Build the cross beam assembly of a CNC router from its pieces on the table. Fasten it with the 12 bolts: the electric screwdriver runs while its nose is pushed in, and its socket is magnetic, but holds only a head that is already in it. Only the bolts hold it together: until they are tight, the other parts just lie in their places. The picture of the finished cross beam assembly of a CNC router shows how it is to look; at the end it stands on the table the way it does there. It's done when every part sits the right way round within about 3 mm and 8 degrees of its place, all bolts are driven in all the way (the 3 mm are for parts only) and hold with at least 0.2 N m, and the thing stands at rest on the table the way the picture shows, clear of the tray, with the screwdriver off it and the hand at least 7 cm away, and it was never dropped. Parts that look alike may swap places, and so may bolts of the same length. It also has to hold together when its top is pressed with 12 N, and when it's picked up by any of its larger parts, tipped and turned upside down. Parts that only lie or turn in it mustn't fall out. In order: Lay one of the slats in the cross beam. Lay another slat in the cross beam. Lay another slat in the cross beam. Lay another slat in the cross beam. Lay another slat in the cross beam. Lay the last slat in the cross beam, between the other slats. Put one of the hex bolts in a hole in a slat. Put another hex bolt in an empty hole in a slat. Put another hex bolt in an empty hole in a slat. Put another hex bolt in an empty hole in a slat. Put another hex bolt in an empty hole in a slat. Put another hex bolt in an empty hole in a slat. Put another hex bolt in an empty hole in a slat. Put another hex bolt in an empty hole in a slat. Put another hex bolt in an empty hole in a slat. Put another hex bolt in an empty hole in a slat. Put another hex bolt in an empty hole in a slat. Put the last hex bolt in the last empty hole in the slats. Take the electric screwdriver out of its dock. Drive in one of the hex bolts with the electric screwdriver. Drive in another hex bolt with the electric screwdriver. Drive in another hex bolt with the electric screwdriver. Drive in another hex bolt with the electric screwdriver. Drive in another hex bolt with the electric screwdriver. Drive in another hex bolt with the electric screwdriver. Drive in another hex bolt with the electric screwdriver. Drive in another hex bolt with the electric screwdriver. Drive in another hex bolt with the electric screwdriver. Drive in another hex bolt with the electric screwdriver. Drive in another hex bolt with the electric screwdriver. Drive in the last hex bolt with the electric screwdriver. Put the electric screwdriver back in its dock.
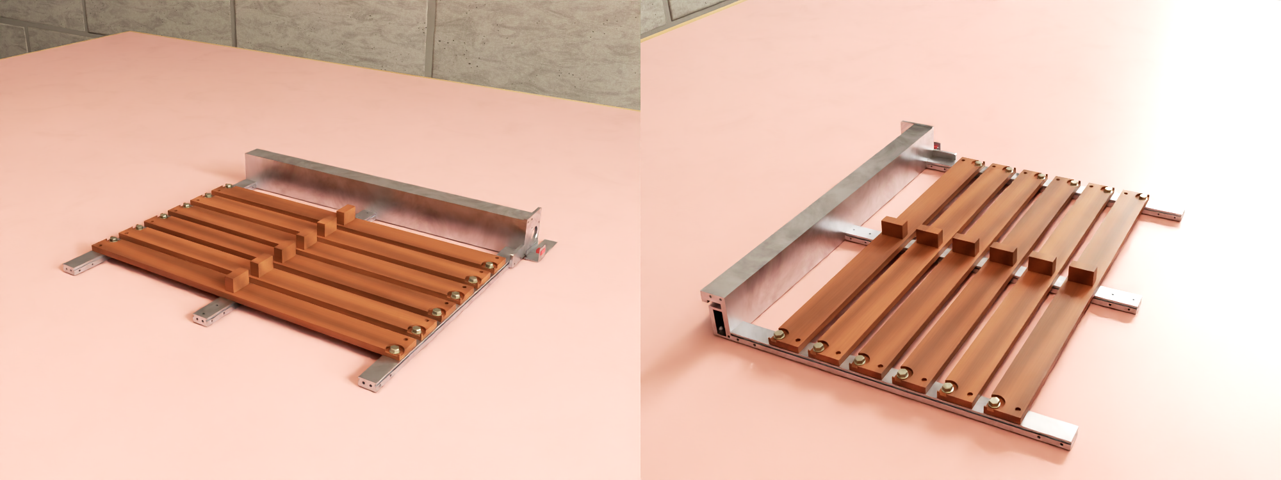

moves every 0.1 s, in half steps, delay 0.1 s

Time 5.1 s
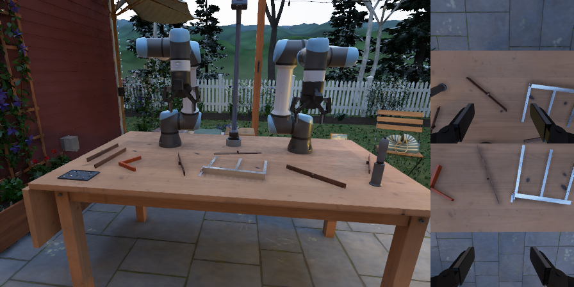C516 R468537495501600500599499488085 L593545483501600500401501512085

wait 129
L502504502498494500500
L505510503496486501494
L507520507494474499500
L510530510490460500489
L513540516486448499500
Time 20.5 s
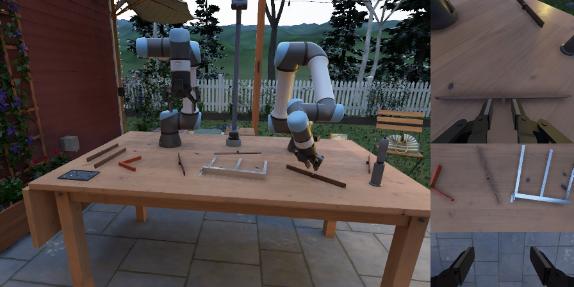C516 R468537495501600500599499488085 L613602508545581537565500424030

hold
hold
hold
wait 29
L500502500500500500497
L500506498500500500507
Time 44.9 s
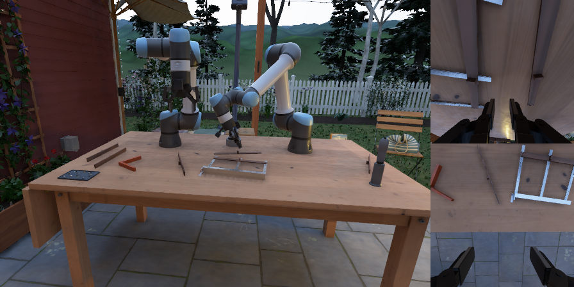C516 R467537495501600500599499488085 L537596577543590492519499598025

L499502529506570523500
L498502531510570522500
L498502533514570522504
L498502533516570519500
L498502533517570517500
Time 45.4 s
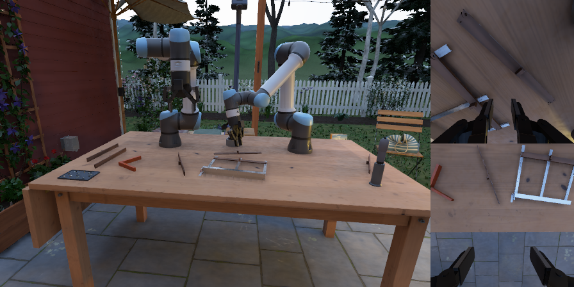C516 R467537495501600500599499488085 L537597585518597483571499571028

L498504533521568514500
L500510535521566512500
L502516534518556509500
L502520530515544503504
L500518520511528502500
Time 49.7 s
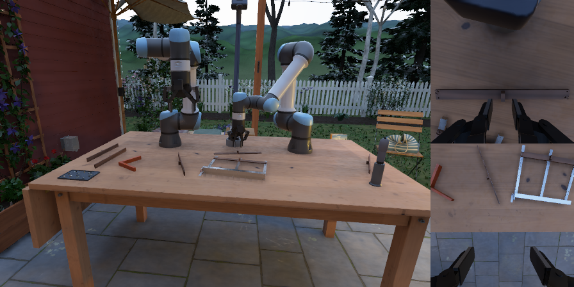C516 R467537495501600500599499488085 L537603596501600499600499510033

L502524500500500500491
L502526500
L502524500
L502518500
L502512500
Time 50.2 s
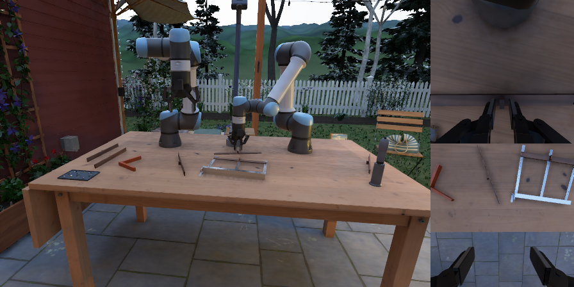C516 R468537495501600500599499488085 L537609596501600500600499510022

hold
hold
L500500500500500500477
hold
hold
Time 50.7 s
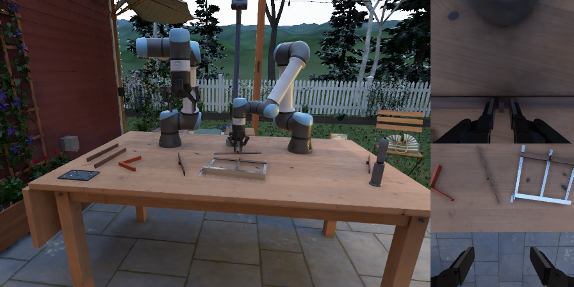C516 R467537495501600500599499488085 L537610596501600499600499510017

hold
hold
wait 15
L500496500
L500488498
L497474496
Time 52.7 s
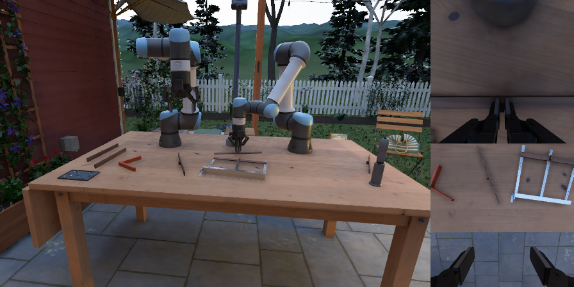C516 R467537495501600500599499488085 L537610596501600499600499510006

L497462494500498500500
L497454484500490500500
L497452472500480500500
L494460458502466500500
L490470449500452498500
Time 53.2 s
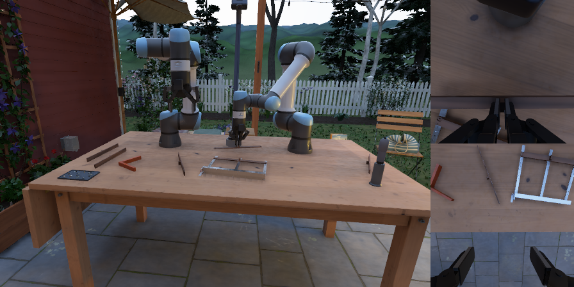C516 R467537495501600500599499488085 L536598590500600500597500524006

L491484443500442498500
L493494440500434498500
L493500438500430500500
L493504440500430500500
L491502441498430500500
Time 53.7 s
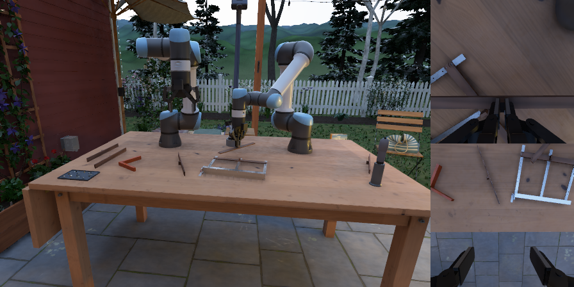C516 R468537495501600500599499488085 L534596574501600500565499576006

L491500441498430498500
L491500439500430498500
L491502439500430500500
L491500439498430500500
L493500440498430500500
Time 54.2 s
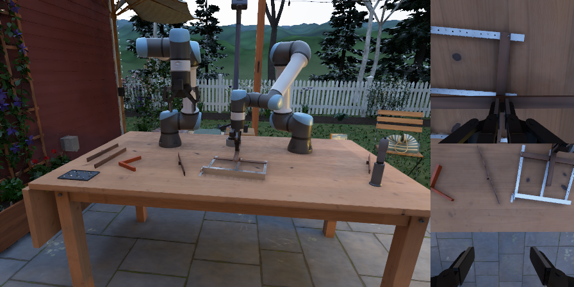C516 R468537495501600500599499488085 L532596558501600500504500600006

L493498440500430500500
L491500439500430500500
L491500441500430500500
L493502440500430500500
L493500440498432500500
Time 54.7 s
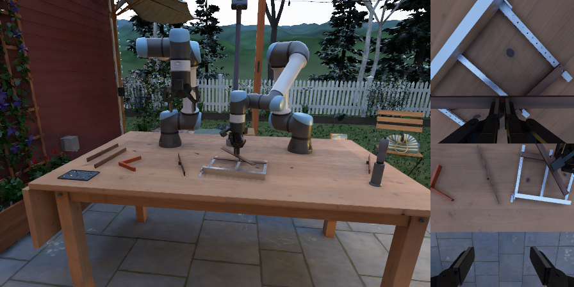C516 R468537495501600500599499488085 L529596541501600501441500581006

L493500440498430500500
L494504444500434500500
L494510444500440502500
L493518452498450502500
L495526464498464500500
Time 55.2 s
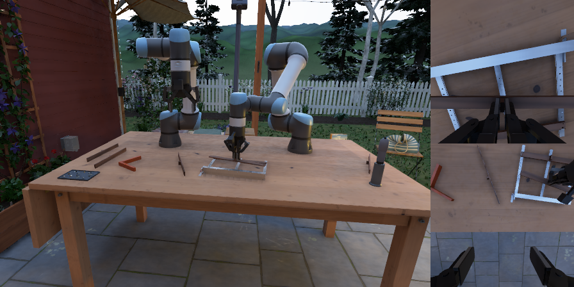C516 R468537495501600500599499488085 L527598526500600501406500535006

L498530478500478500500
L498534490500490500500
L497526496
L498520500
L500508500
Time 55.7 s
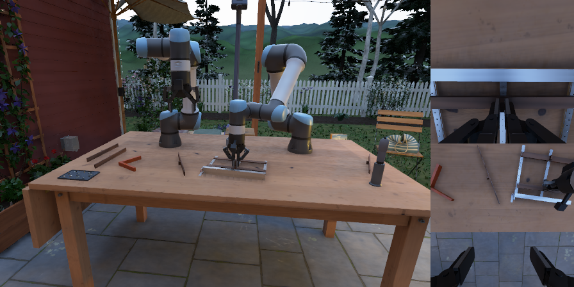C516 R467537495501600500599499488085 L527606523500600501403500525006

L500504500
L500500500
hold
hold
L500500500500498500500
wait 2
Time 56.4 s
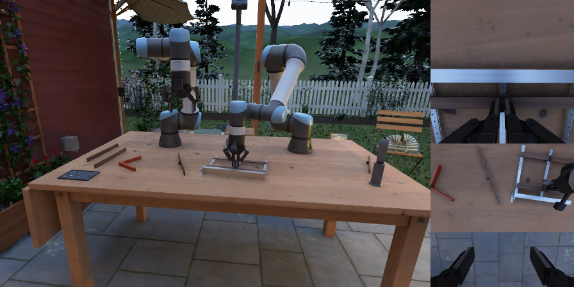C516 R467537495501600500599499488085 L527606523500600501403500524006

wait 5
L500502498
L498506498500502500500
L498508500
L498506500
L500504500
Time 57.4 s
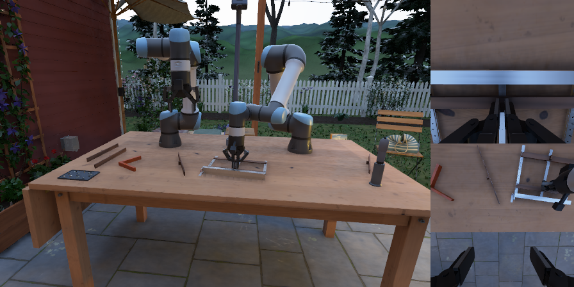C516 R467537495501600500599499488085 L527608523500600501403500525006

L500504500
L500504500
hold
L502502500500500500515
L500502500500500500511
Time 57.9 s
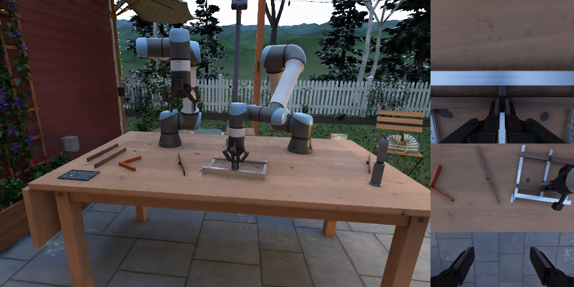C516 R467537495501600500599499488085 L527608523500600501403499525007

hold
hold
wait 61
L500494500
L500486500
L506476501500498500500
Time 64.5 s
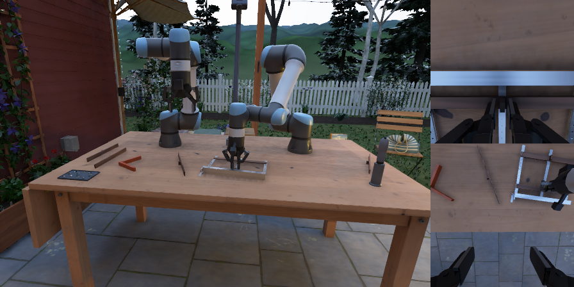C516 R468537495501600500599499488085 L527608523500600501403500525018

L517466505500496500500
L534458508500490500500
L553458512500482500500
L574468515502472500500
L590480516502462500500
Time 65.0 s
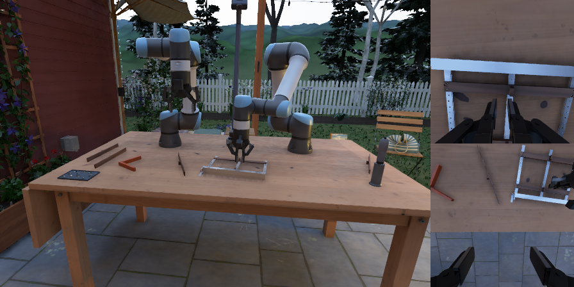C516 R467537495501600500599499488085 L536598525499600500401499515018

L601490516502458498500
L605496519500454498500
L604500521500454498500
L606502521502454498500
L607502519502452498500
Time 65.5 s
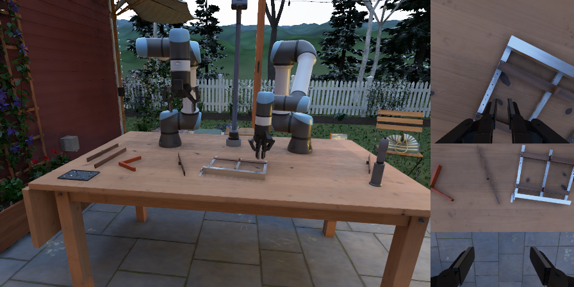C516 R467537495501600500599499488085 L563596531499600500403499474018

L606502521502452498500
L604502521499454496500
L605502519499454496500
L605502519502452498504
L606502521502452498500
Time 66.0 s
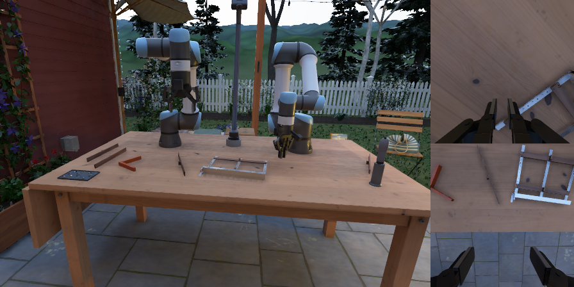C516 R467537495501600500599499488085 L592597536499600500424499435018

L606502521501454496500
L608502521501452496500
L608502521502452498497
L606500521502454498500
L606498523501454496500
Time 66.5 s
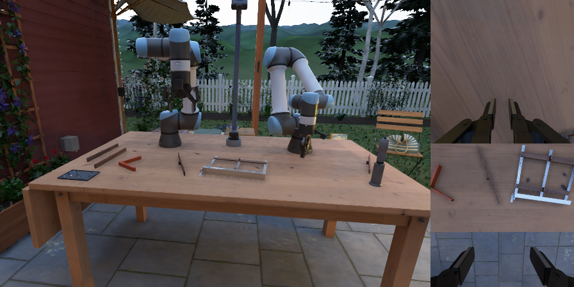C516 R467537495501600500599499488085 L620597542498600500459499409019

L608498523501452496500
L608498521502452498500
L610496520502452498500
L609496518502452498500
L607498517502454498500
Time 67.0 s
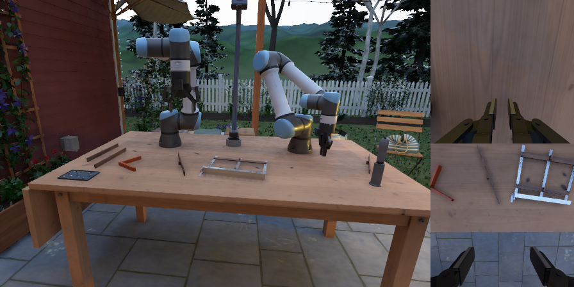C516 R467537495501600500599499488085 L645597547499600500498500400019

L607500517504454497500
L607498519504452497500
L610498520502452498504
L608498521501452496500
L608500521501452496500
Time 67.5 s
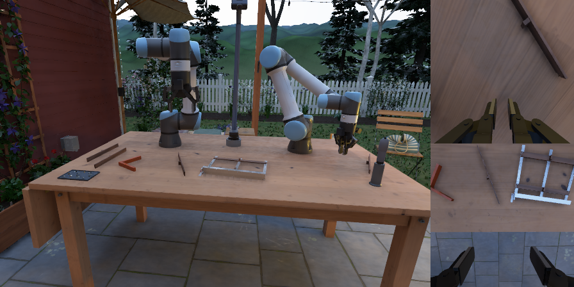C516 R467537495501600500599499488085 L676596552499600501545501411023

L610500520502454498500
L608504521502456498497
L601508520502458498500
L589512518500462498500
L570516515500472498500
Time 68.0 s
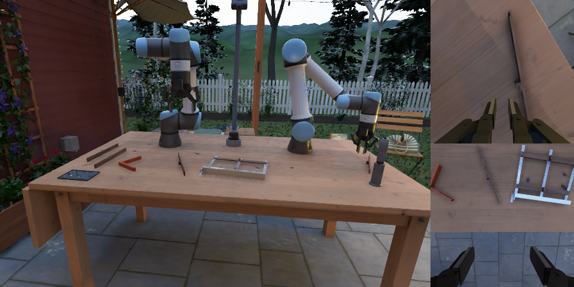C516 R467537495501600500599499488085 L701597557499600501575502434019

L547518510502482498500
L525518505
L513512502500498498500
hold
hold
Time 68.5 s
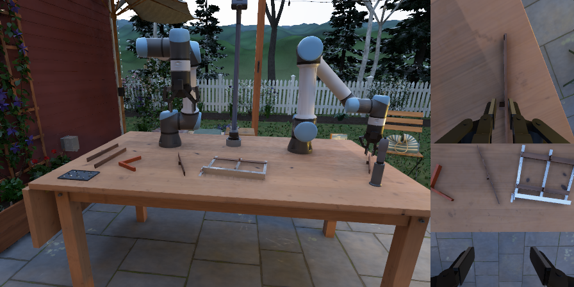C516 R468537495501600500599499488085 L712601560499600501584501446020

L500500500
hold
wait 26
L500504500
L500510500500498500500
L502520500
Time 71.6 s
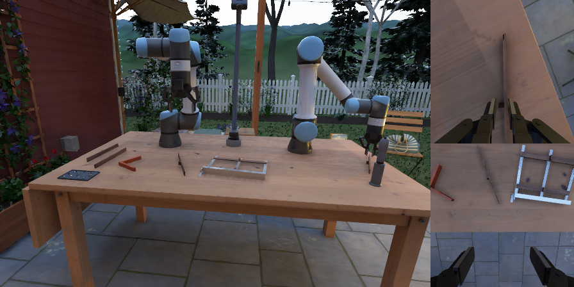C516 R467537495501600500599499488085 L713602559500600501584501446020

L502528500
L502530502
L500528502500498500500
L500522502
L500514500
